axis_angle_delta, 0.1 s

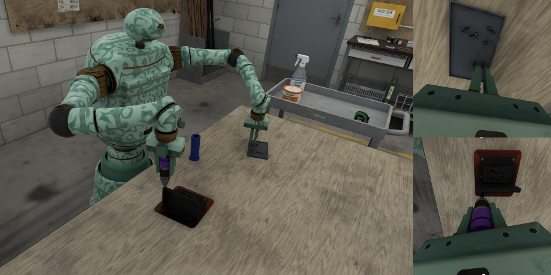R 522 -324 174, 0 0 -100, 95 32 0, 35. L 578 284 31, 0 0 -100, -93 -37 0, 8. Base. Camera 1030 -970 784, -43 75 -50, 84 53 9

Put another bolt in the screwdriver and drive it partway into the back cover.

right position: 0.0 0.0 2.1; rotation: 0.29 -0.20 -0.94 0.2; gripper: 2.5
left position: 0.0 0.0 -0.9; gripper: 0.9
base: 0.0 0.0 0.0
